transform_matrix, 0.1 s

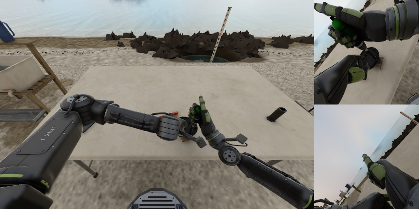R 416 -118 234, 32 93 19, 92 -35 17, 0, tips 65 95 80, 22 45 80, 5 36 70, -11 33 67, -29 47 75. L 373 -100 97, 0 0 -100, -87 50 0, 0, tips 33 -78 94, 29 -110 121, 6 -41 64, -10 -38 59, -22 -38 54. Base. Head 0 45. Camera 103 -2 580, 71 0 -71, 0 -100 0
right matrix: -0.222 0.922 0.317 0.416 -0.118 -0.348 0.930 -0.118 0.968 0.169 0.186 0.234; gripper: 0.000; thumb: 0.065 0.095 0.080; index: 0.022 0.045 0.080; middle: 0.005 0.036 0.070; ring: -0.011 0.033 0.067; little: -0.029 0.047 0.075
left matrix: -0.499 -0.866 -0.004 0.373 -0.866 0.499 0.001 -0.100 0.001 0.004 -1.000 0.097; gripper: 0.000; thumb: 0.033 -0.078 0.094; index: 0.029 -0.110 0.121; middle: 0.006 -0.041 0.064; ring: -0.010 -0.038 0.059; little: -0.022 -0.038 0.054
base: 0.000 0.000 0.000
head: 0.001 0.786

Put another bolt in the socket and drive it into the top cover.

right matrix: -0.222 0.922 0.317 0.416 -0.115 -0.347 0.931 -0.118 0.968 0.170 0.183 0.234; thumb: 0.064 0.096 0.080; index: 0.022 0.046 0.080; middle: 0.005 0.036 0.069; ring: -0.011 0.033 0.066
left matrix: -0.499 -0.867 -0.003 0.373 -0.867 0.499 0.001 -0.100 0.001 0.003 -1.000 0.097; thumb: 0.033 -0.077 0.094; index: 0.028 -0.109 0.122
